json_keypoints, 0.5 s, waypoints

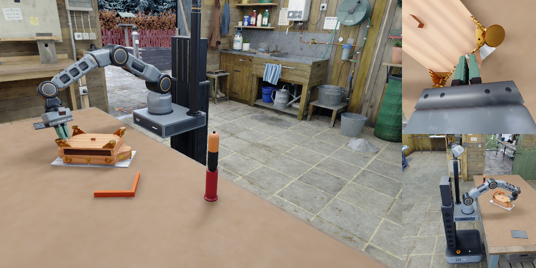R 630 136 105, -6 35 -93, 99 17 0, 6. Base. Camera 928 1241 549, -64 -66 -39, -72 69 3
{"arm": {"points": [637.7, 93.8, 217.2, 617.2, 133.7, 105.1, 642.9, 138.1, 105.0]}, "base": [0.0, 0.0, 0.000]}

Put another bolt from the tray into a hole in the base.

{"arm": {"points": [637.8, 94.2, 210.4, 620.4, 134.7, 98.4, 640.1, 138.1, 98.3]}}
